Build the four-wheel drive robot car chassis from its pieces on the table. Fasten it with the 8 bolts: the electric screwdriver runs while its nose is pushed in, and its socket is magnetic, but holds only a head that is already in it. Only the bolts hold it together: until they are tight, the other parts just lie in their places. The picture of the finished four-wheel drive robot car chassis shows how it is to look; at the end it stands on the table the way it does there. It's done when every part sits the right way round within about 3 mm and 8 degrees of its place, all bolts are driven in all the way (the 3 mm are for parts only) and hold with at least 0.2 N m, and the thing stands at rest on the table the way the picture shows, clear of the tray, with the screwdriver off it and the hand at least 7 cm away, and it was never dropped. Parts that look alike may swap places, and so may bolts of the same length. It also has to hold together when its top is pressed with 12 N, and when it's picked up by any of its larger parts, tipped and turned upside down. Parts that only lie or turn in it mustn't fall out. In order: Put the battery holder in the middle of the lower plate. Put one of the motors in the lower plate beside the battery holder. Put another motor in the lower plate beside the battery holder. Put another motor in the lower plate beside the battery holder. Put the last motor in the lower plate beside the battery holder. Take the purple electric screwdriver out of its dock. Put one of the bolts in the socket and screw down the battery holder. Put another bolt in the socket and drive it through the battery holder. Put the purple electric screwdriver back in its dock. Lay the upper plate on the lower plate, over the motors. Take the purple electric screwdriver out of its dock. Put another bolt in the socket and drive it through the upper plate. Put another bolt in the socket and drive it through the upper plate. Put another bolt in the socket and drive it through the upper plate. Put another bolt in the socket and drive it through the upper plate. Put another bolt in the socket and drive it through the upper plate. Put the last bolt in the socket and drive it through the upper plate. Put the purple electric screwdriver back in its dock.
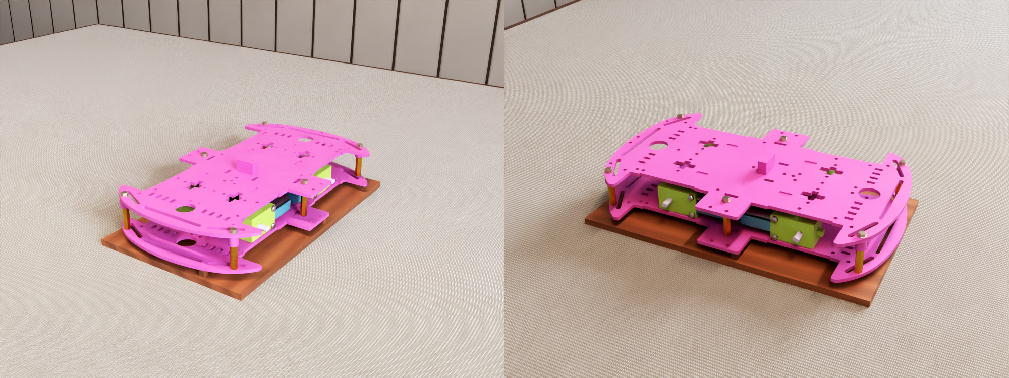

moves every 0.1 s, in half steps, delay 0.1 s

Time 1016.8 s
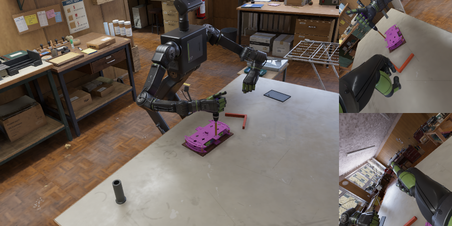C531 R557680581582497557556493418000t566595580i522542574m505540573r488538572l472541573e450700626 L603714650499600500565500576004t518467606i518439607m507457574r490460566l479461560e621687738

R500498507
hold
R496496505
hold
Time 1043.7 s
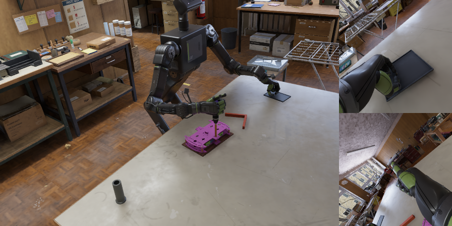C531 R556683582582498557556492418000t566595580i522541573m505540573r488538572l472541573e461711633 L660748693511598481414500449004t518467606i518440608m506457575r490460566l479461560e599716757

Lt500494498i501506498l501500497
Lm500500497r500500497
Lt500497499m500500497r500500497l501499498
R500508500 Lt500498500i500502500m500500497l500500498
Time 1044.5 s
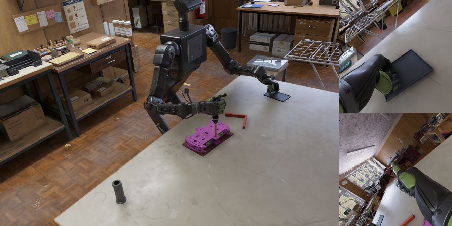C531 R556683582582498557556492418000t566595580i522541573m505540573r488538572l472541573e461711633 L660748693511598482414500449000t518460604i519446605m507456567r490460559l479460554e598716757

Lm500500497l500499498
L497510499
Lm500499498r499499499l500499499
Ll500499499
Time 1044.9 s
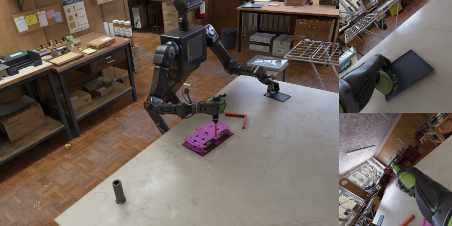C531 R556683582582498557556492418000t566595580i522541573m505540573r488538572l472541573e461711633 L660748693511598482414500449000t518460604i519446606m507456564r491459557l479459552e598716757

L498510501501500502500r499499499
Lr500499499
hold
hold
Lr500499500e441532459
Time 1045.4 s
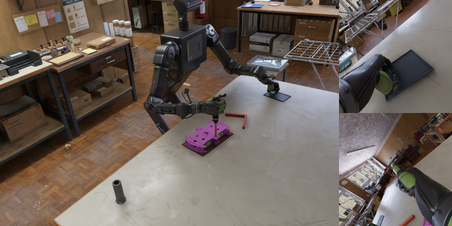C531 R556683582582498557556492418000t566595580i522541573m505540573r488538572l472541573e461711633 L660748693511598482414500449000t518460604i519446606m507455563r490458556l478458551e598716757

hold
R499506498 L496508500t500496499i500504499
R502498499 L498504501
R503494501 L497498502
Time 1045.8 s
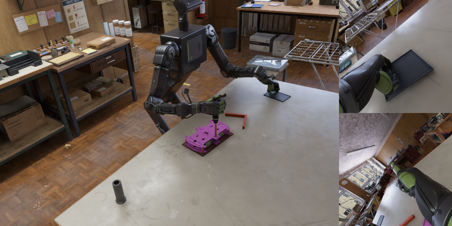C531 R556683582582498557556492418000t566595580i522541573m505540573r488538572l472541573e461711633 L660748693511598482414500449000t518460604i519446606m507455563r490457556l478458551e591720752

R501494502 L497492502i501504498
R499494503 L498488501t501495498i501505498
R499492503 L500486500
R499490503 L498488501
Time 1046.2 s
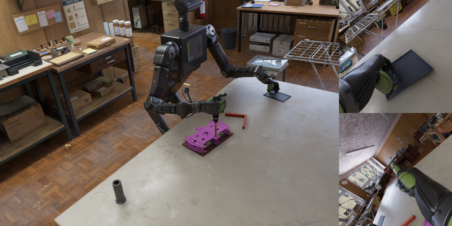C531 R557682582582497557556493418000t566595580i522541573m505540573r488538572l472541573e460711632 L659747693510598482414500449000t518460605i519447607m507455563r490457556l478458551e591720751

R499488503 L499490503i501505497
R500484504 L500492504
R500484504
R499488503
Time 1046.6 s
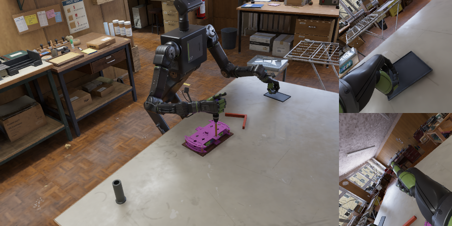C531 R557681582582496557556493418000t566595580i522541573m505540573r488538572l472541573e460711632 L659745693510598482414500449000t518460605i519447607m507455563r490457556l478458551e592720751

hold
hold
hold
hold
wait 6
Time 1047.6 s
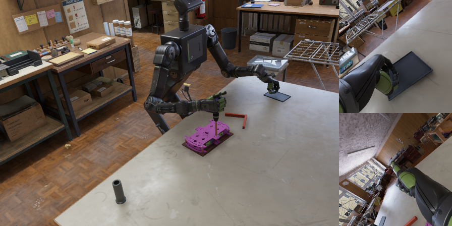C531 R557680582582496557556493418000t566595580i522541573m505540573r488538572l472541573e460710632 L659745693510598482414500449000t518460605i519447607m507455563r490457556l478458551e592719751

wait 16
R499492503 L499496503
R499486503 L498486501497504499500
R503476508500500500500 L498472501492510498500
R513464520505500497500 L500454504486516500500
R525456532511500491500 L496440505480524498500
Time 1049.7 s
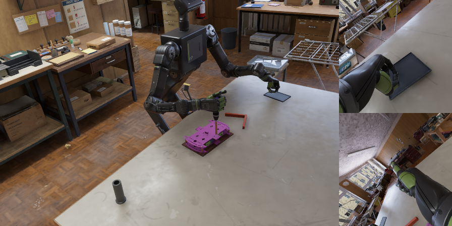C531 R557677582582496557556493418000t566595580i522541573m505540573r488538572l472541573e460710631 L659742693510597479412499452000t518460605i519447607m507455563r490457556l478458551e592720752

R536450546516500485500 L486428497472534497500
R543448556521500482500 L473430484467540497500
R548448560523502481500 L454450465467540497500e487508532
R550450560525502479500e517508504 L440472450467538497500
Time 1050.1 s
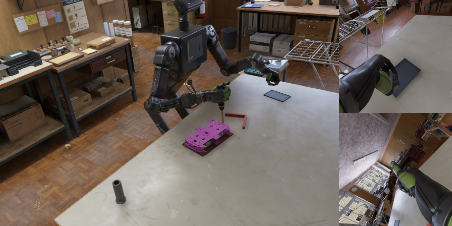C531 R564667591581480555556497417000t566595580i522541573m505540573r488538572l472541573e463712632 L656728690504591459403493475000t518460605i519447607m507455563r490457556l478458551e592720760

R551452562525500479500 L432488441467538497500
R550456563525500479500 L431494437468538499500
R546464561525500479500e528506499 L438494440471534499500
R542468559523500481500e556530528 L444494446473530498500
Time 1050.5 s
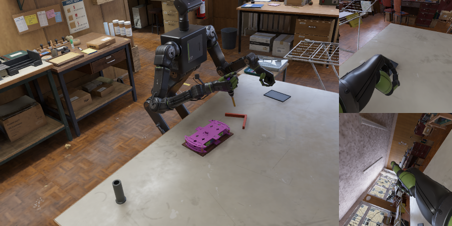C531 R576656603576457549556504417000t566595580i522541573m505540573r488538572l472541573e467713632 L641724677491579439400493506000t518460605i519447607m507455563r490457556l478458551e585723765

R540472552521500484500 L438496444472532497500
R537476547519502485500 L429496441470536498500
R528484537514502489500 L428494439470536498500
R518490524508500495500 L431492440470534498500
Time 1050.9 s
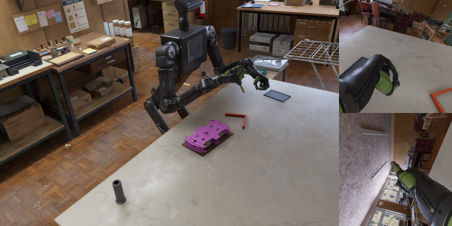C531 R584650613570441541556509418000t566595580i522541573m505540573r488538572l472541573e484722644 L629722665477567429404498528000t518460605i519447607m507455563r490457556l478458551e581725766

R508494512503500498500 L437496445473532498500
R499496503502500499500 L446500456477528498500
L462500470483520499500
L477500482490510499500
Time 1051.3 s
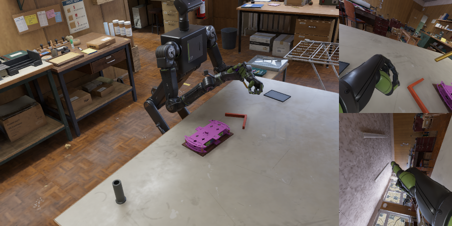C531 R587648617567436537556511418000t566595580i522541573m505540573r488538572l472541573e490724650 L613721653460552425414507551000t518459605i519447607m507455563r490457556l478458551e581725766

L489498490494504499500
hold
L498498501
hold
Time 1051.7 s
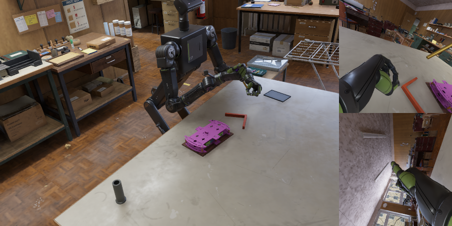C531 R587648617567436537556511418000t566595580i522541573m505540573r488538572l472541573e490724650 L609721649455547424418512556000t518459605i519447607m507455563r490457556l478458551e581725766

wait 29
R499500506
R501504509 L498496501498498497500
R507514515 L498496501494492494500
R513524520 L498498501492486491500
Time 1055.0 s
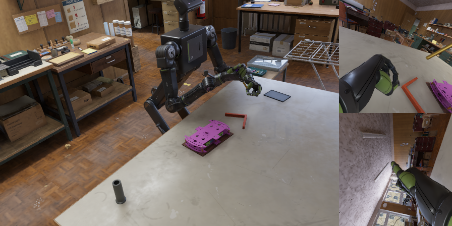C531 R587649618567436537556511418000t566595580i522541573m505540573r488538572l472541573e490724651 L609721649455547424418512556000t518459605i519447607m507455563r490457556l478458551e581725766

R516534525 L497500502490480488500e448514500
R519542530 L495500503486476485500e442514502
R519542530 L495498503488476484500
R518536524 L497498502490480488500
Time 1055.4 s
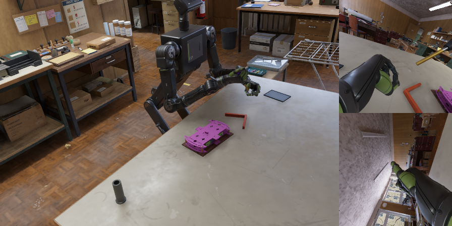C531 R591657623567436537556511418000t566595580i522541573m505540573r488538572l472541573e486725652 L609721649471544415413524542000t518459605i519447607m507455563r490457556l478458551e570728766

R516526518 L498498501492486491500
R517522515 L498500501494490494500
R514516515
R508510512 L499498503499498498500
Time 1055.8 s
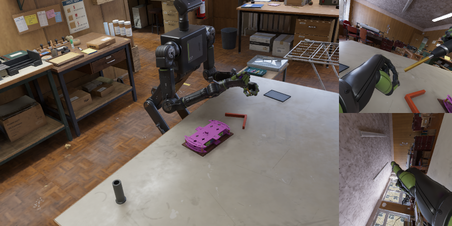C531 R595664627567436537556511418000t566595580i522541573m505540573r488538572l472541573e484724649 L609721649484540410410533530000t518459605i519447607m507455563r490457556l478458551e559729763

R503504508
hold
hold
hold
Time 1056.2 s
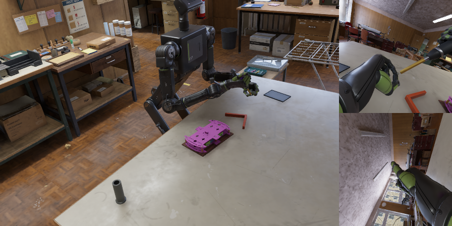C531 R596666629567436537556511418000t566595580i522541573m505540573r488538572l472541573e484724649 L609721649485540410410533530000t518459605i519447607m507455563r490457556l478458551e558729763

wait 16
L497496502
L494492499499496498500
L495490496
L495492496499498498500
L496494498498498497500
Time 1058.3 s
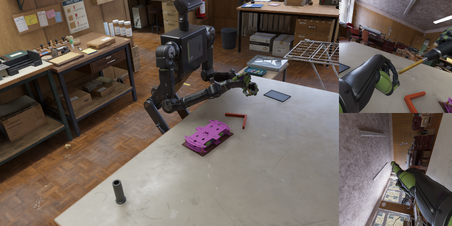C531 R596666629567436537556511418000t566595580i522541573m505540573r488538572l472541573e484724649 L609720648487540409410534528000t518459605i519447607m507455563r490457556l478458551e556729762

L497496499495494496500
L501496502495492496500
L499496503497492495500e481498496
L499498503498496497500
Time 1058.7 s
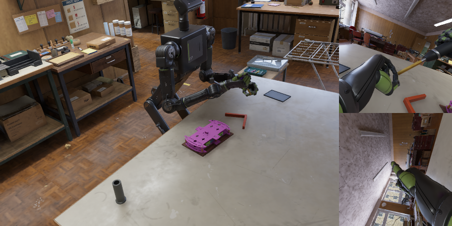C531 R596666629567436537556511418000t565595580i522541573m505540573r488538572l472541573e484724649 L609719647490538408410536524000t518460605i519447607m507455563r490457556l478458551e552729760

L498498501501504502500e525500513
L498498501505512508500
L498500501509516511500
L500500500508514509500
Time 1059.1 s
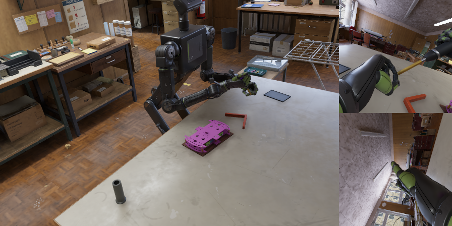C531 R596666628567436537556511418000t565595580i522541573m505540573r488538572l472541573e484724649 L608719647491538408410537524000t518460606i519447607m507455563r490457556l478458551e556729762

L500498500504510507500
L500496500501502502500
L500496500497494495500
L498496501496490493500
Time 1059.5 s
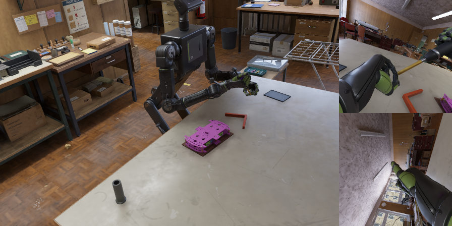C531 R596666629567436537556511418000t565595580i522541573m505540573r488538572l472541573e484724649 L608719647481542411411530533000t518460606i519447607m507455563r490457556l478458551e563729764

L498496501496492493500
L498496501495494496500
R499498503
L499498503
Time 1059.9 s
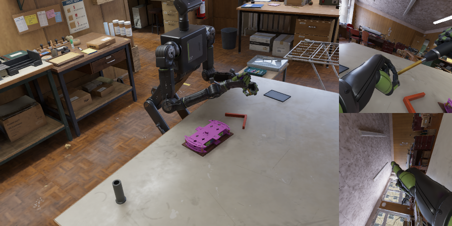C531 R596666628567436537556511418000t565595580i522541573m505540573r488538572l472541573e484724648 L609719647488539409410535527000t518460606i519447607m507455563r490457556l478458551e557729762

L500502504
L502506506
L502508506
L502508506
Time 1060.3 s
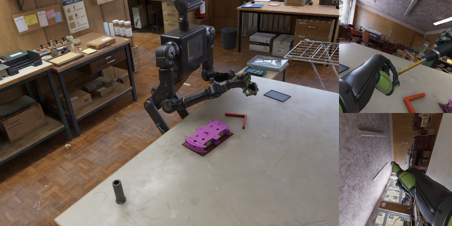C531 R596666629567436537556511418000t565595580i522541573m505540573r488538572l472541573e484724648 L609720648488539409410535526000t518460606i519447607m507455563r490457556l478458551e557729762

hold
Li501505497
Lt500498499i500502500
Lm500500502r500501501l501501501
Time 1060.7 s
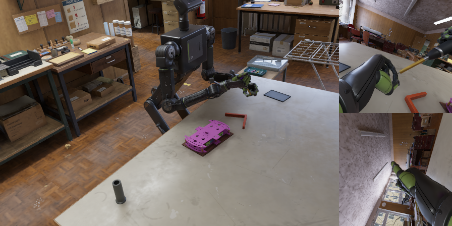C531 R596666629567436537557511418000t565595580i522541573m505540573r488538572l472541573e484724649 L609721648488539409410535527000t518459605i520448606m507455563r490457556l478458551e557729763

Lr500501502l501501502
Lt500497499m500500503r500501503
Ll500501502
hold
Li500503499m500500501
